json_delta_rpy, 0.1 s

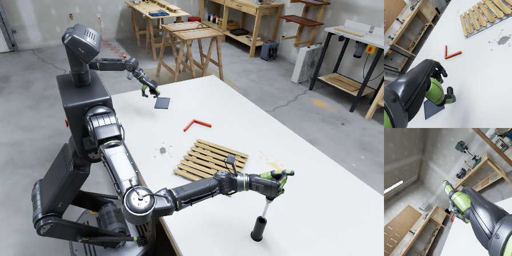R 541 -640 332, 99 1 11, 0 -99 15, 0, tips 65 95 79, 22 35 63, 6 32 58, -11 29 52, -27 35 68. L 401 289 173, 0 0 -100, -82 57 0, 17, tips 18 -25 107, 17 -70 108, 6 -43 74, -10 -41 66, -22 -39 60. Base. Camera -52 -1002 942, 41 70 -59, 88 -48 4

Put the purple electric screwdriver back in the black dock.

{"right": {"position": {"x": 0.3, "y": 0.1, "z": -6.1}}, "left": {"grip": 0.17}}
